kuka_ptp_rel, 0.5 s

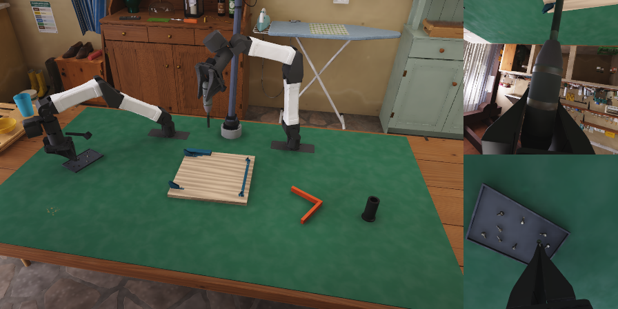R joints -47 54 46 82 87 24, 377 -603 38, 2 5 -100, 94 33 3, 1. L joints 70 4 69 54 128 25, 286 -52 329, 79 -38 -48, 43 90 0, 35. Camera 1441 267 916, -80 -15 -58, -18 98 0

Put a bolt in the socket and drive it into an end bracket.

R: PTP_REL {A1 9.07, A2 -6.45, A3 8.27, A4 -0.91, A5 -8.56, A6 6.88}
R: GRIP(0.0)
L: GRIP(25.2)
